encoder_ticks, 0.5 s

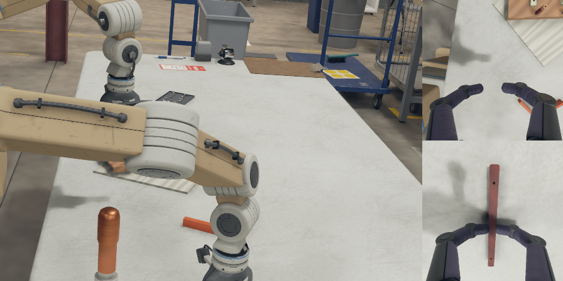R joints 90 16 -125 66 -57 13 130, 468 -239 4, 0 0 -100, 97 25 0, 8, tips 0 -13 129, 0 11 129. L joints 111 41 -117 112 -71 8 -8, 371 292 132, 1 0 -100, 98 21 1, 29, tips 0 23 130, 0 -23 130. Torso joints 479. Base. Camera 115 -1153 739, 29 89 -36, 96 -28 9
3077,2225,628,2795,1403,2191,3524,8,0,-13,129,0,11,129,3307,2511,717,3323,1237,2136,1953,29,0,23,130,0,-23,130,479,0,0,2048

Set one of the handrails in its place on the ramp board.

3191,2263,655,2899,1329,2226,3558,0,0,-8,127,0,4,126,3305,2508,716,3321,1237,2136,1953,29,0,23,130,0,-22,130,480,0,0,2048
